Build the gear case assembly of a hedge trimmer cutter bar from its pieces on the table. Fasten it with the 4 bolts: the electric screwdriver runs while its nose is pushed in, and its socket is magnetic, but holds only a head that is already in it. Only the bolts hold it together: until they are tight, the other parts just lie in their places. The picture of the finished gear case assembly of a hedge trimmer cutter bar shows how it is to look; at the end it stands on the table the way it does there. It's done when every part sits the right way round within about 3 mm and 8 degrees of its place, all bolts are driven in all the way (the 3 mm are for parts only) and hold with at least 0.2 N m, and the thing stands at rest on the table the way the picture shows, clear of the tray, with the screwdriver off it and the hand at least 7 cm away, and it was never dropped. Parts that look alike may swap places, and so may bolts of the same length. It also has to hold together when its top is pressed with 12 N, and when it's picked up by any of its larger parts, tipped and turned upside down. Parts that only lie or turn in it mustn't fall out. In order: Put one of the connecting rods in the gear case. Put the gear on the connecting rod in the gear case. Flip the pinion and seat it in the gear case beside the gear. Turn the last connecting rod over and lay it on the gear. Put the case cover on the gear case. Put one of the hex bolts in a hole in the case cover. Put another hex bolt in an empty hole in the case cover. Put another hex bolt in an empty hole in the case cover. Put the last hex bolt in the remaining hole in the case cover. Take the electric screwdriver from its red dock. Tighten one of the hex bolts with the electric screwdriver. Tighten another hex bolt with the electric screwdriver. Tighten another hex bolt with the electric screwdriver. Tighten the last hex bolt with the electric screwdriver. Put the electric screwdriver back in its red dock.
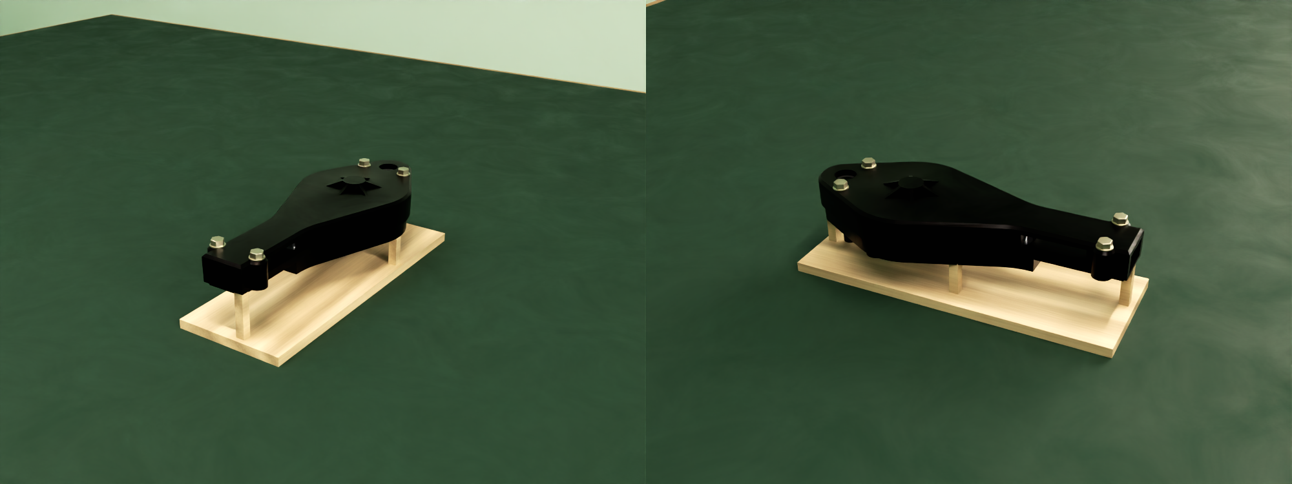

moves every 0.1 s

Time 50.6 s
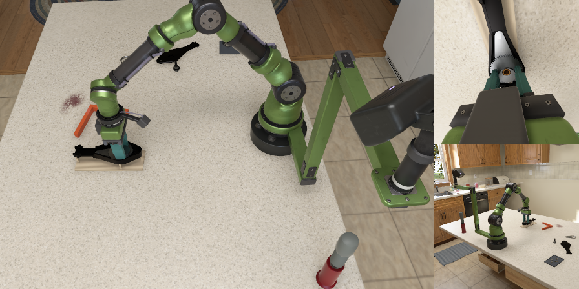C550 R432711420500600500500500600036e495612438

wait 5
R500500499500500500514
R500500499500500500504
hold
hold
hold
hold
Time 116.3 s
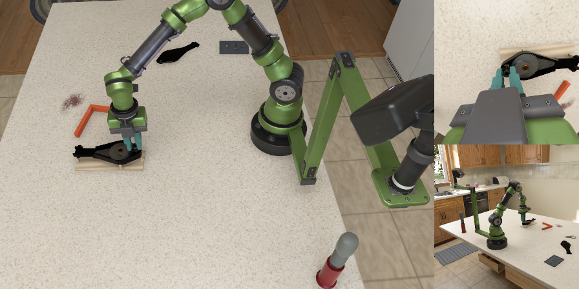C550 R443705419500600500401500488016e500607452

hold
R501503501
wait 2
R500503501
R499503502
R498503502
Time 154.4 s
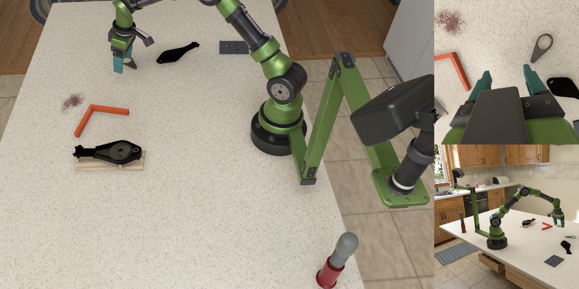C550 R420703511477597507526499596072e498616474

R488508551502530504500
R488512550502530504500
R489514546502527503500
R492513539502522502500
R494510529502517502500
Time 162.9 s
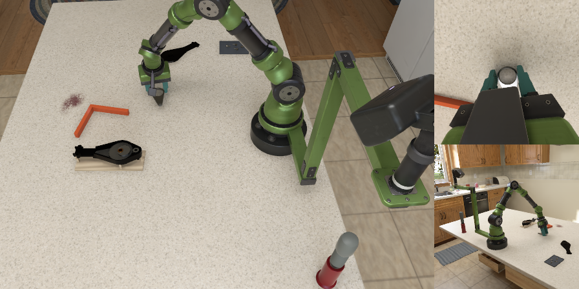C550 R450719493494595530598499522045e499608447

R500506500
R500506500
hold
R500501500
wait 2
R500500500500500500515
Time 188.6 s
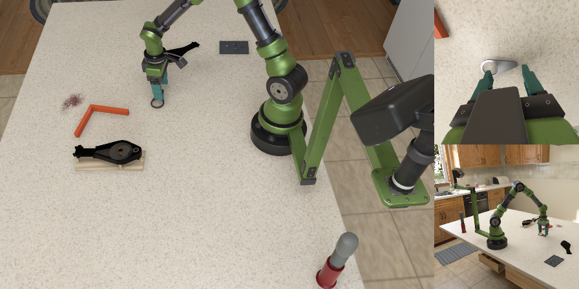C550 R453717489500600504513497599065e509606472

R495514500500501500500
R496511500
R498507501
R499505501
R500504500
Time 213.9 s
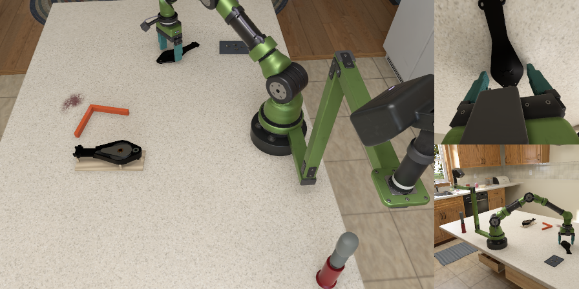C550 R457719544498600498566500425085e499627489

R499504500
R500504500
R500504500
R501504499
hold
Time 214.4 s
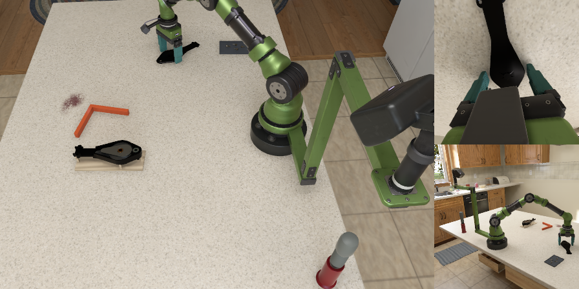C550 R457722544498600498566500425085e498628490

R500500500
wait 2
R500500500500500500460
R500500500500500500460
R500500500500500500460
hold
R500500500500500500490
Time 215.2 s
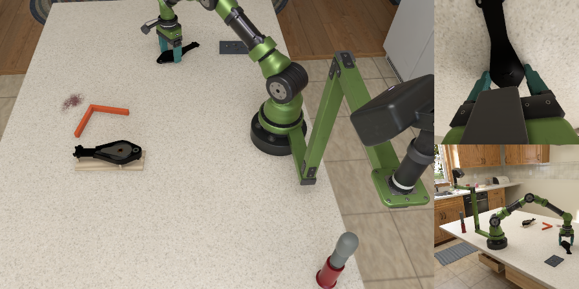C550 R457722544498600498566500425075e498628489

R500500500500500500490
R500500500500500500490
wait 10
R500498500
R500493501
R500486501
R500480501
R499473500
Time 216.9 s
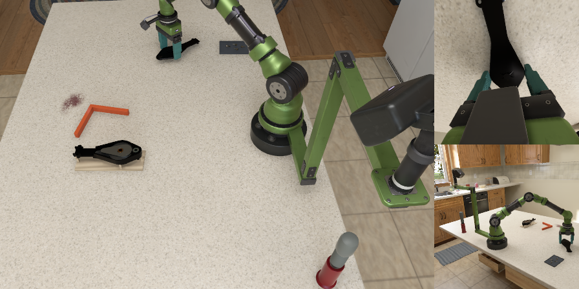C550 R457716544498600498566500425075e499626489

R499466498500499500500
R497467490500494500500
R494476480500486500500
R491484468500479499500
R490488458500474499500
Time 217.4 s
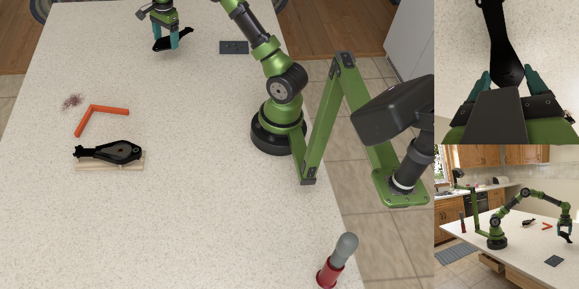C550 R454702536498600498579500438075e502617482

R490489453500471500500e510479479
R491491452500470500500
R491493452500470499500
R490495451500470499500
R489496450500470500500
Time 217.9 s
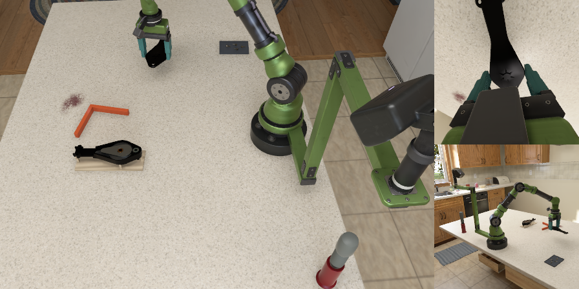C550 R449698510500600498600500490075e506607470

R488497451500470500500
R488499452500470500500
R489500452500469500500
R489500451500469500500
R489500449500470500500
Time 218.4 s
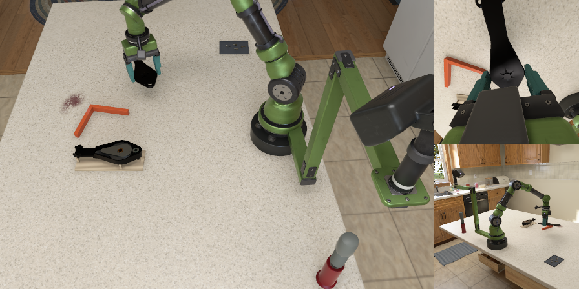C550 R442697483501600499588500547075e507604462

R489500450500470501500
R489502453500470501500
R488503454500470500500
R488504452500470500500e491505493
R489505451500471501500
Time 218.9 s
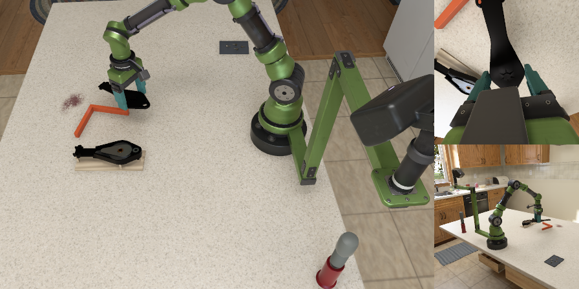C550 R436699457501600500549500587075e504605456

R489507452500471501500
R490506456500474501500
R493506464500478500500
R495505474500483500500
R496504482500489500500
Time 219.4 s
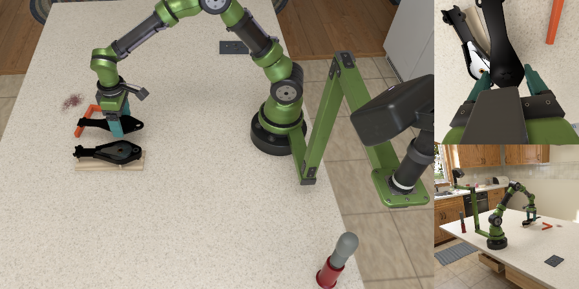C550 R431702436500600500505500600075e498608451

R497502490500494501500
R499501495
R500500499499499500500
hold
R500499500500500500500
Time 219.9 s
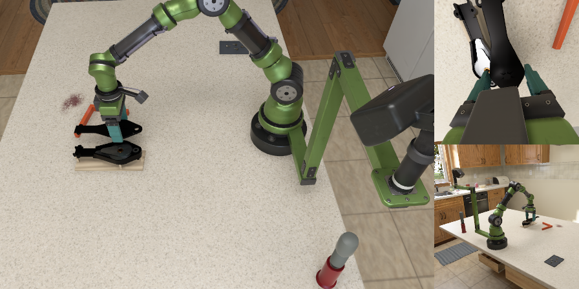C550 R431703433500600499499501600075e498609450

R500499500
hold
hold
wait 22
R500500497
R500501489
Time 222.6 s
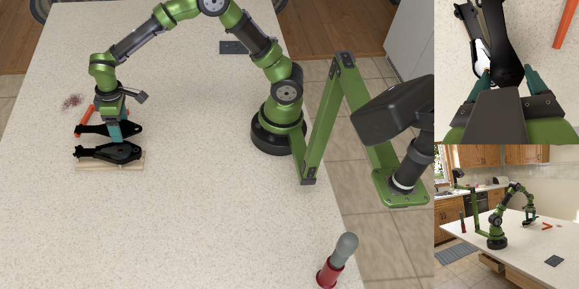C550 R431703433500600500500500600075e498609450

R500502482
R500502478
R500503477
R500504480
R500505485
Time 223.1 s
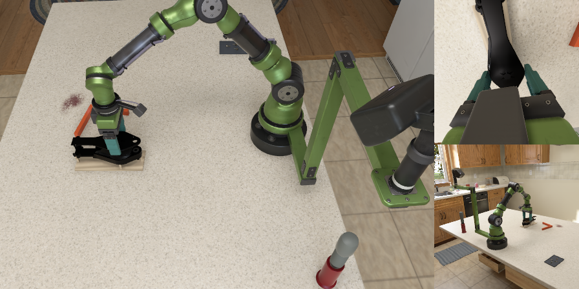C550 R431704422500600500500500600075e496611445

R500507493
R500507499
R500506500
R500504500
R500503501
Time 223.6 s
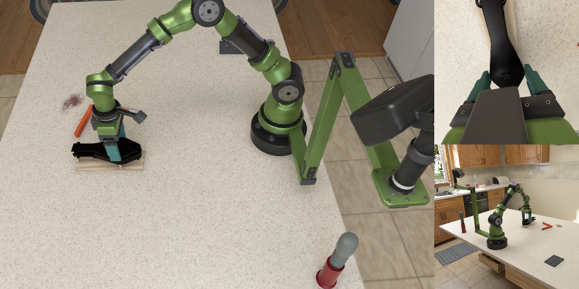C550 R431708420500600500499500600075e494612444

R500502501
hold
hold
R500500500
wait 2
R500501500
R500503500
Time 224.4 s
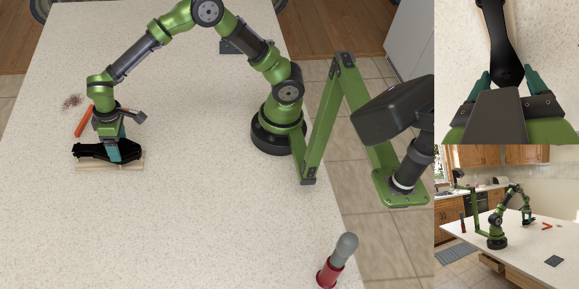C550 R431708420500600500499500600075e494612444

R500504500
R500504499
R500503499
R500503500
hold
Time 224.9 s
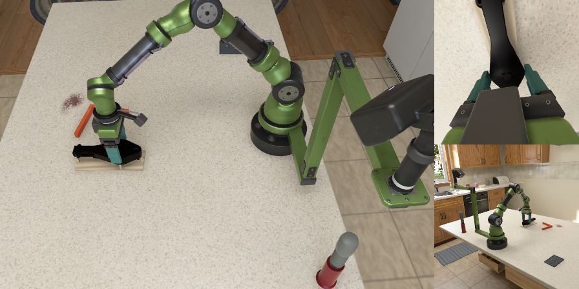C550 R431710420500600500500500600075e493613444

R501503500
hold
hold
R501503500499500500514
R501503500499500500510
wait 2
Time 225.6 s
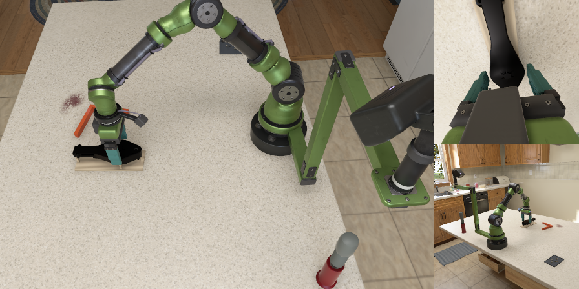C550 R431711420499600500499500600085e493613444

hold
hold
hold
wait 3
R499496500
R499489500
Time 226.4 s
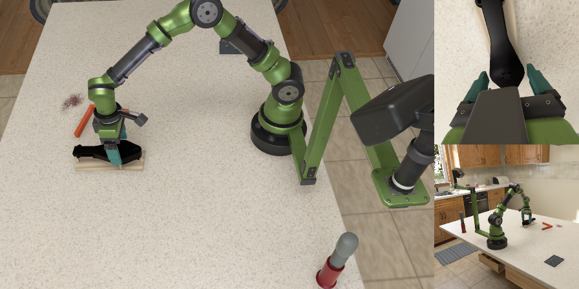C550 R431710420499600500500500600085e493613444

R500483500
R501481500
R501482500
R500484501
R500490501
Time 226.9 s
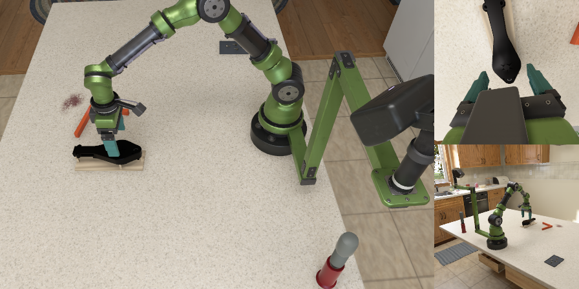C550 R431700420499600500500500600085e497609444

R500495500
R500499500
hold
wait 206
R500500501500501500471
R503498507500504500500
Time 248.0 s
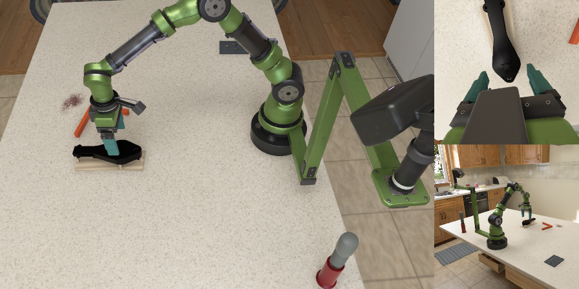C550 R431700420499600500500500600085e497609444

R506497514500508500500
R511496523500514500500
R517495531500519499500
R520494536500523499500
R521493539501526500500
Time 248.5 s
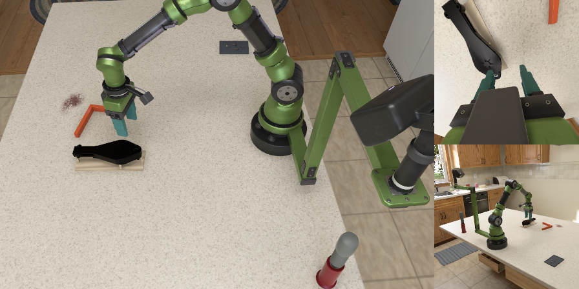C550 R438697434500600500529500596056e505603448

R523492542501528500500
R523492544500528500500
R525493544500528499500
R526495544500528499500
R525496544500528500500
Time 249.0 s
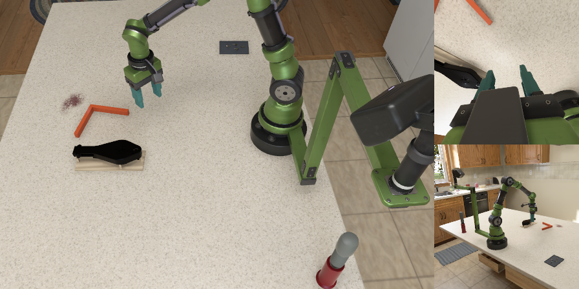C550 R451694457500600500573500568056e518597452

R523497545500528500500
R522497544500528499500
R522498543500528499500
R524499543501528500500
R525500544501528500500
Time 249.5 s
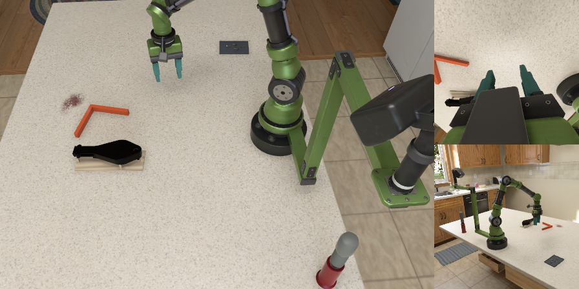C550 R464692481500600500598500521056e525594454

R524500545500529500500
R523500546500529500500
R524499545500528499500e502502513
R524499543500528499500
R524501542500528500500
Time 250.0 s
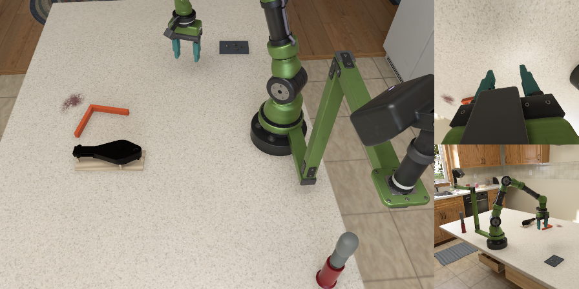C550 R476692503500600500596500472056e527595460

R523505540501528500500
R523508541501528500500
R524510542500527500500
R525512542500527500500
R525515541501527500500
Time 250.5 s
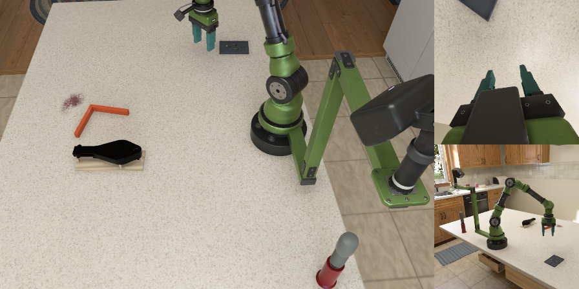C550 R491697528500600499565499424056e523599470

R524517541501527500500
R523518541500526500500
R521519540500525500500
R519520539501524500500
R516519535501521500500e486523524
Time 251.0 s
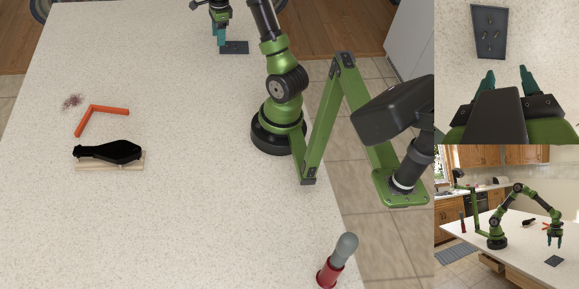C550 R503707550500600500522500402056e517609485

R513516529501517500500e484523518
R509512520501512500500
R508508513500508500500
R505504506
R501501502
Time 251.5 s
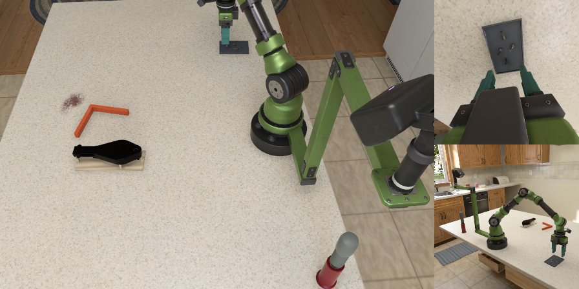C550 R508712560500600500501500400056e513617492

hold
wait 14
R500500500500500500460
R499506500500500500460
R498514499500499500460
R499517499500498500500
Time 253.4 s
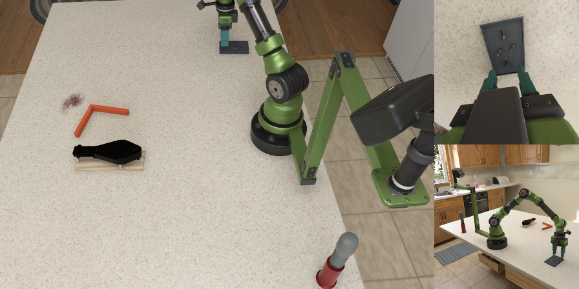C550 R508716559500600500502500400040e513618493

R500514499500499500468e494507502
R500508500
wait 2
R500500500
hold
R500501500
R500502500
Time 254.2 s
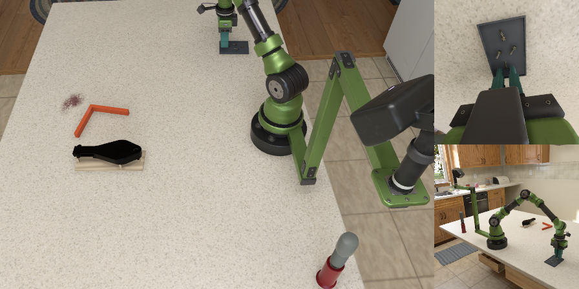C550 R508719559500600500503500400015e511620494

R500503499
R499504499
R499505500
R499505501
R499504501
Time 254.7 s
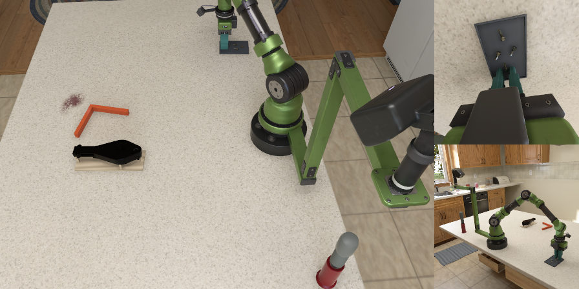C550 R507721559500600500503500400014e511621495

R500500500
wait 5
R500500500500500500485
hold
hold
hold
hold
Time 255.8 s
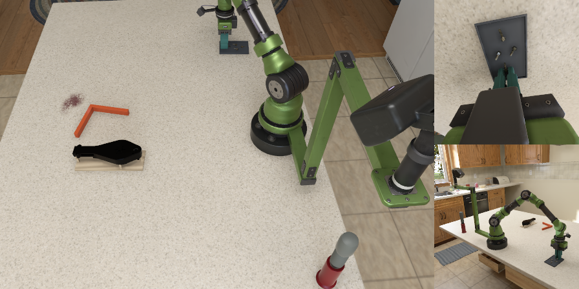C550 R507721559500600500503500400008e511621495

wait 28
R500498500
R500495500
R499489499
R498481498500499501500
R492477490500496503500
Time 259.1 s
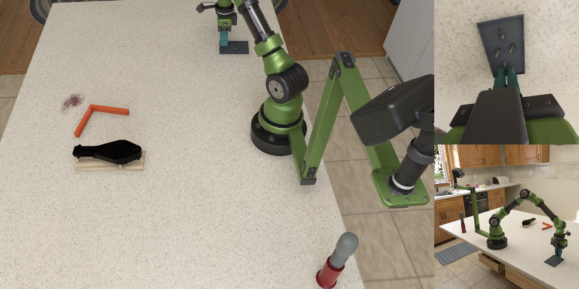C550 R507717559500600500503500400008e511619493

R482476478499493507500
R475478468498491509500
R473479464498490510500
R474480462498489511500
R474480461497489511500
